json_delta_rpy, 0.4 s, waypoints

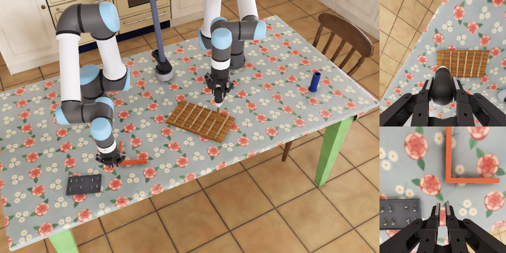R 550 -462 839, -13 5 -99, 35 94 1, 10. L 545 54 1053, 1 0 -100, -79 -62 -1, 36. Camera 1603 -565 2151, -62 28 -73, 42 91 -1

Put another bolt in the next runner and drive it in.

{"right": {"position": {"x": -3.0, "y": -92.8, "z": -10.0}, "rotation": {"roll": -2.7, "pitch": -6.7, "yaw": -0.9}}, "left": {"position": {"x": 0.0, "y": 0.1, "z": 1.1}, "rotation": {"roll": 0.1, "pitch": -0.1, "yaw": 0.0}, "grip": 0.31}}
